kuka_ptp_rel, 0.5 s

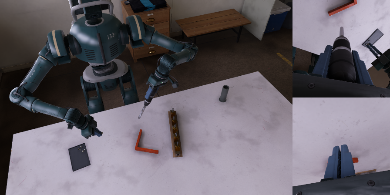R joints 58 47 -75 103 -96 67 -33, 429 -124 114, -2 43 -90, -99 10 8, 3. L joints 58 54 -44 115 -83 92 -97, 411 177 288, 1 -46 -89, 49 -78 40, 33. Torso joints 431. Base. Camera 1198 -37 1123, -67 17 -72, 29 96 -5

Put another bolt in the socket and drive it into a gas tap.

R: PTP_REL {A1 -1.77, A2 -7.40, A3 2.64, A4 -0.22, A5 2.74, A6 -6.29, A7 -9.72}
R: GRIP(0.4)
L: PTP_REL {A1 -4.24, A2 -4.74, A3 1.05, A4 1.81, A5 -0.53, A6 -10.27, A7 2.13}
L: GRIP(0.0)
